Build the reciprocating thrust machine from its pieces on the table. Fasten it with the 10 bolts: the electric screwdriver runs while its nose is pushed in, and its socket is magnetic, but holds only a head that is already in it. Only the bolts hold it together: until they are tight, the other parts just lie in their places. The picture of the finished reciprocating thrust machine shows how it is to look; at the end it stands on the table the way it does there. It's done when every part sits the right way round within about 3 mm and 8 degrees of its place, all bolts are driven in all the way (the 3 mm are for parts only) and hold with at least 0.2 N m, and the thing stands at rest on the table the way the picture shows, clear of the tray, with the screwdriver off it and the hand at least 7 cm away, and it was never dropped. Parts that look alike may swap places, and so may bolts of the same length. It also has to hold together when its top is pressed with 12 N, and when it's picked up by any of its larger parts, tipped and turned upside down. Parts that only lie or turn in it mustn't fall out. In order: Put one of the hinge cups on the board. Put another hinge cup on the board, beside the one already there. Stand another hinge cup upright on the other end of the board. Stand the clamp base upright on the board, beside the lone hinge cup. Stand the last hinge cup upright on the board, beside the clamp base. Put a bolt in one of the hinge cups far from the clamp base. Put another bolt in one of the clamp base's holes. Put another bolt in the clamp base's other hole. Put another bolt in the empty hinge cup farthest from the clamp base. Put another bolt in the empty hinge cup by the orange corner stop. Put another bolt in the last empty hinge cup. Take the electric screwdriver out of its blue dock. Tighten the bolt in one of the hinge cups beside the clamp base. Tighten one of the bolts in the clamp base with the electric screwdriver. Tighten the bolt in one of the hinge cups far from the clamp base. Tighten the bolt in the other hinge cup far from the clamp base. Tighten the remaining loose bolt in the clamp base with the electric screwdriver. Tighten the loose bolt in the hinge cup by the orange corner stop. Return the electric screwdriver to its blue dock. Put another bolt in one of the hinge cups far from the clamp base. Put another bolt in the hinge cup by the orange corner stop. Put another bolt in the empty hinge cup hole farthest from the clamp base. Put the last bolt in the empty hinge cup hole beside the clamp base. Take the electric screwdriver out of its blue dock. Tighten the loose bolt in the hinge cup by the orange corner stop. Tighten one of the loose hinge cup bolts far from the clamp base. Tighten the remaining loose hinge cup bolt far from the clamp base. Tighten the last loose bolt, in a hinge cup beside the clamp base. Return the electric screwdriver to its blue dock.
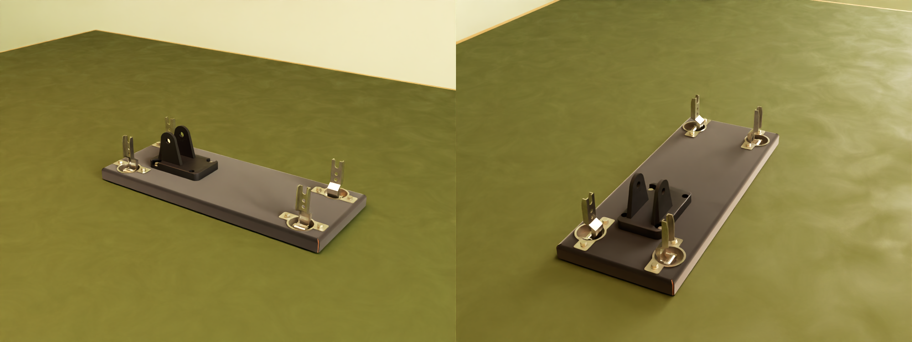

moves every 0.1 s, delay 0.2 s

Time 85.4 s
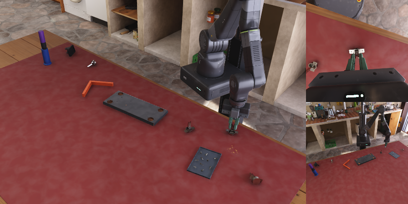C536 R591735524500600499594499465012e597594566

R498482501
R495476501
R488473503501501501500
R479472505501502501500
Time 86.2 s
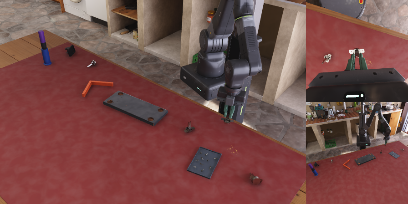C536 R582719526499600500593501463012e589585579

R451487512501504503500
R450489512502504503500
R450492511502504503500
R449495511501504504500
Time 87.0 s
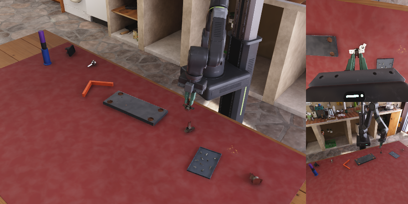C536 R539710536492600505587509452012e571581586

R451508511502504504500
R454511511501503504500
R460514509500503503500
R468516507500503502500
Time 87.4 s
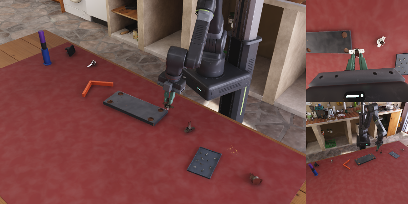C536 R517712541489599508584514447012e561584583

R479519505
R488521503
R494520501500500501500
R499517501
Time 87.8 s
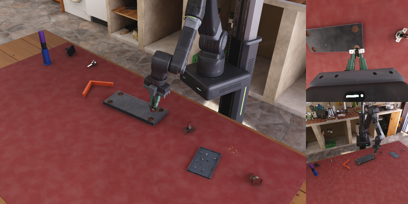C536 R503719544487599509581516444012e551589579

R501512501
R501507501
hold
hold
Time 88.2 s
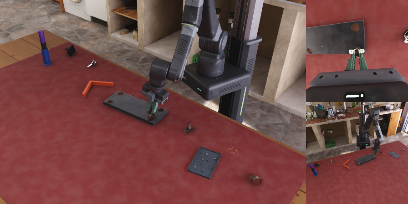C536 R501727544486599509581517444012e547593573

R500499501
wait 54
R500501501
R499503501
R499504501500500501500
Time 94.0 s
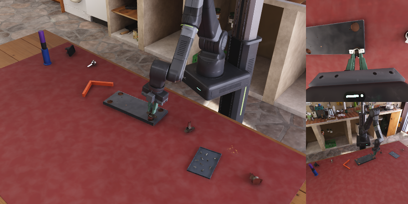C536 R501728544486599509581517444012e547593573

R499505502
hold
R500501501
R500499501
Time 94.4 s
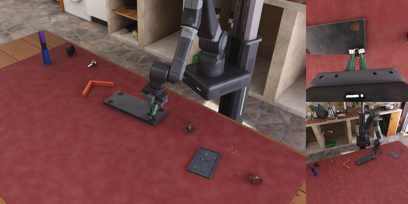C536 R501730545485598509581518444012e546595572

hold
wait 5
R500500501
R500501501
R500501501
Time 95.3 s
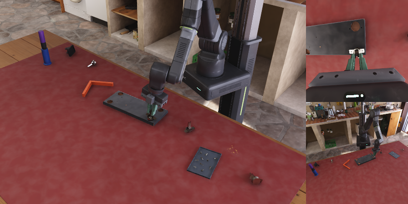C536 R501730545485598509581517444012e546595572

R500501501
R501501501
hold
R501500501
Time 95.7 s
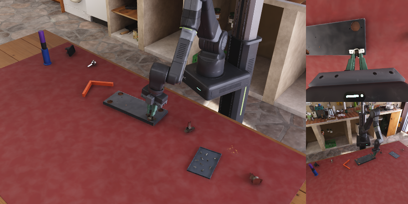C536 R500731545485598509581518444012e546595571

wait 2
R501499500
R502500500
R502500500
R501499501499500498500
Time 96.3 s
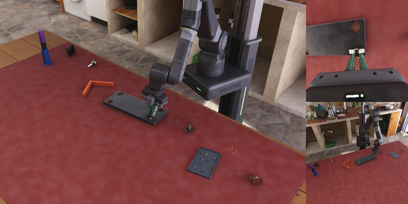C536 R501731544485598509581518444012e546595571

R500499502497500495500
R499500502495501494500
R498500502495501494500
R498499502496500493500
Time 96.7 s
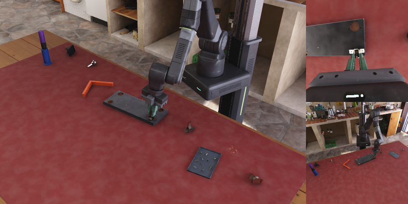C536 R501731545490599506582512444012e544595572

R498499503496500493500
R498501502497500496500
R499502502
R500502501
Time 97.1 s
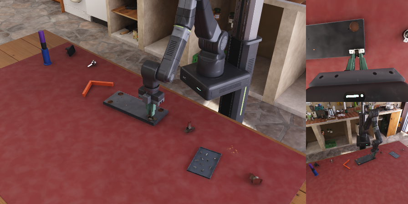C536 R500732545499600501582502443012e541595574

R500502501
R500503501
R500503501
hold
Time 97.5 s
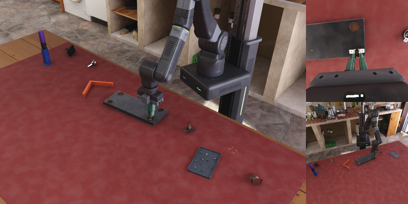C536 R500733545500600500582500443012e540596574

R500501502
hold
hold
hold
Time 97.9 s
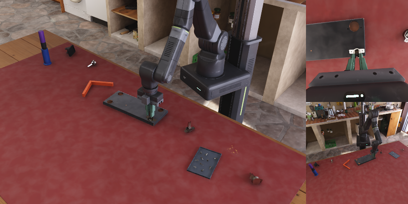C536 R500733545500600500582500443012e540596574

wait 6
R500501502500500500515
R500501502500500500512
hold
hold
hold
hold
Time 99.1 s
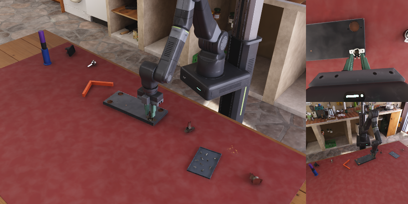C536 R499734545500600500582500443024e540596574

R501497500
R501493500
R500486501
R500479502
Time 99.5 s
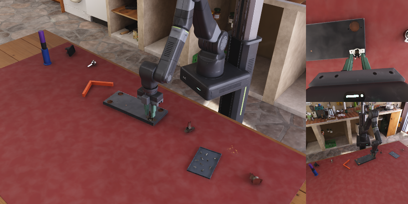C536 R500733545500600500582500443024e540596574

R500476501
R501481501
R501488501
hold
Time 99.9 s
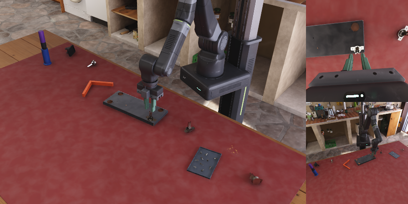C536 R500724545500600499582500443024e544591579

hold
R500499501
hold
hold
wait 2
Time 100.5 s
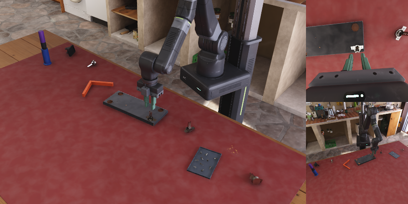C536 R500723545500600500582500443024e544590580

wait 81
R503499499500498500500
R507499498500495500505
R514498496500490500500
R520498494500486500503
R526498492500481500500
R531497491500477500500
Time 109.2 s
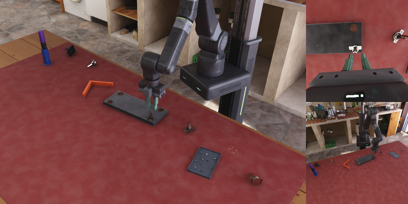C536 R503722544500600500586500450029e546590580

R535496489500474500500
R537496489500473500504
R537497488500473500500
R536497488500473499506
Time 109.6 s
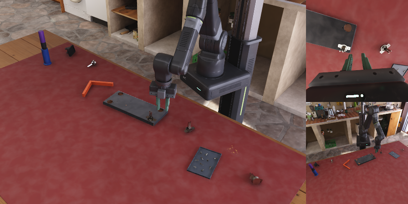C536 R516721539499600500598501481027e554588579

R535496488500474499500
R534496489500475500500
R530497491500478500500
R524498493500482499500
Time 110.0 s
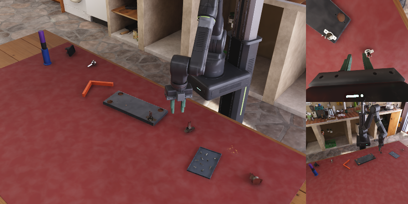C536 R532720534500600500597500523033e563586578

R517498495500487499500
R511498497499492499500
R506499499499496500500
hold
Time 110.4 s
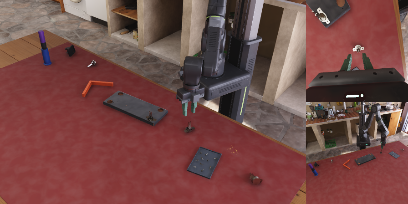C536 R543719530500600500587500549033e569586577

hold
R499499502500500499500
hold
R500499501500500500500
